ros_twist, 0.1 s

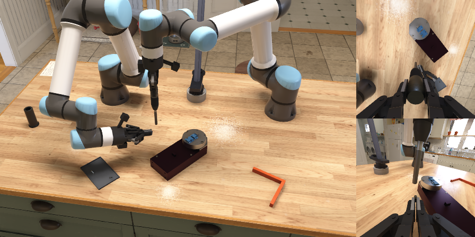R 422 -160 107, -53 81 -24, 81 57 12, 2. L 391 -121 307, 0 -1 -100, 98 17 0, 30. Camera 1408 142 1025, -76 -13 -64, -16 99 -1

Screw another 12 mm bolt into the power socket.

right_twist: {linear: {x: -0.037, y: 0.053, z: 0.004}, angular: {x: -0.02, y: 0.23, z: -0.16}}
right_gripper: {position: 0.000}
left_twist: {linear: {x: 0.000, y: 0.000, z: 0.000}, angular: {x: 0.00, y: 0.00, z: 0.00}}
left_gripper: {position: 0.000}
